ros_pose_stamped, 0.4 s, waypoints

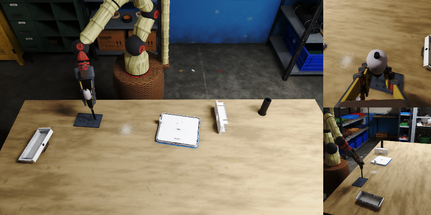R 477 -210 929, 61 12 -78, 21 -98 2, 29. Base. Camera 1373 171 1893, -66 0 -75, 0 100 0
pose: {position: {x: 0.4771, y: -0.2097, z: 0.9287}, orientation: {x: -0.938, y: -0.102, z: -0.329, w: 0.027}}
gripper: {position: 0.0289}
base: {forward: 0.0000, left: 0.0000, turn_left: 0.000}

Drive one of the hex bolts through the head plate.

pose: {position: {x: 0.4707, y: -0.2124, z: 0.9205}, orientation: {x: -0.938, y: -0.102, z: -0.329, w: 0.027}}
gripper: {position: 0.0001}
